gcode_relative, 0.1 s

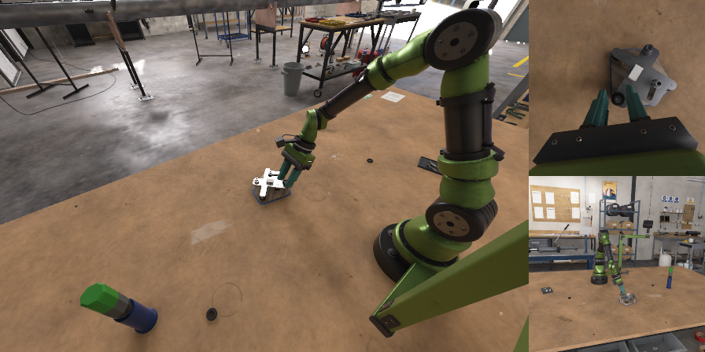R 381 116 66, 3 42 -91, 100 -6 0, 33. Camera 46 452 550, 57 -42 -70, -59 -80 0

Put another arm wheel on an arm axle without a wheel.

G91 G1 X-0.2 Y0.0 Z7.6
